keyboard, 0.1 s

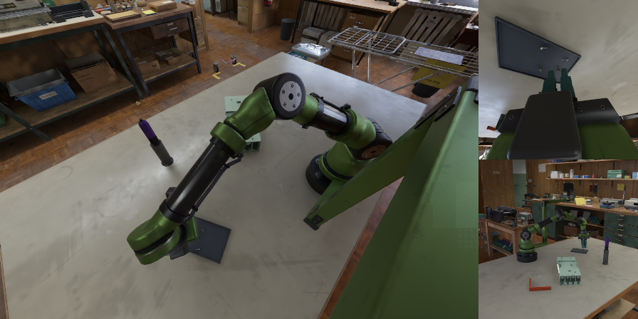R -150 492 93, -7 98 21, -95 0 -31, 13. Camera 536, 0 81 58, 100 0 0

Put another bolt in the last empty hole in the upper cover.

> a1 f1 w2
